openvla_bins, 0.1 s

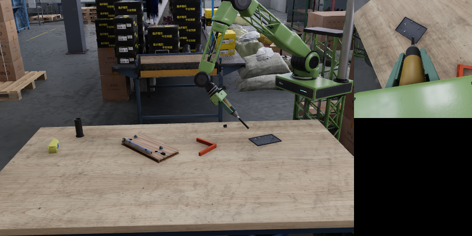R 304 -34 1960, 68 73 -1, -38 35 -86, 34. Base. Camera 845, -3 -93 -37

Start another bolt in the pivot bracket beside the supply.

130 137 131 128 128 128 59 128 128 128
